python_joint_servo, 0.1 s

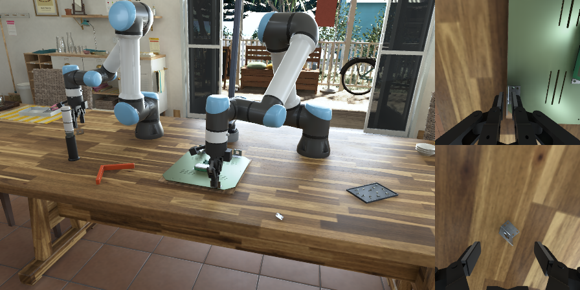R joints -96 -4 140 137 90 -21, 157 -774 821, 0 0 -100, -97 -26 0, 85. L joints 22 25 107 133 89 110, 544 78 809, 2 -2 -100, -100 3 -2, 13. Camera 1522 347 1338, -90 -24 -37, -26 96 1
right.servo_j([-1.671, -0.062, 2.449, 2.385, 1.569, -0.361])
right.gripper.move(0.085)
left.servo_j([0.382, 0.436, 1.865, 2.323, 1.559, 1.921])
left.gripper.move(0.013)

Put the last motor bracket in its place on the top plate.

left.servo_j([0.382, 0.419, 1.856, 2.296, 1.559, 1.921])
